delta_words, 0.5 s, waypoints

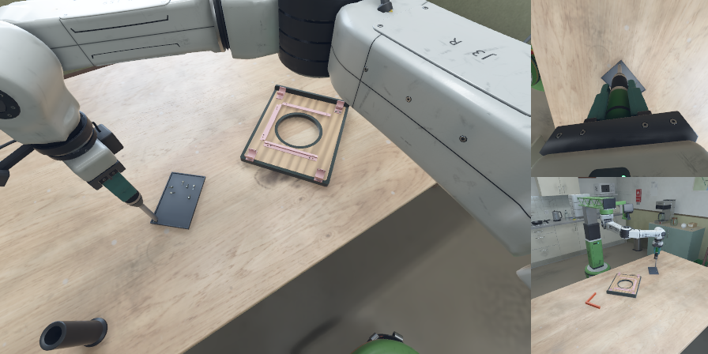R -263 374 204, -1 100 -1, -78 0 63, 31. Base. Head -31 59. Camera 552, 0 86 51, 100 0 0

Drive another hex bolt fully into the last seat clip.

R right 10 up 13 away 12 close 30 B500500500
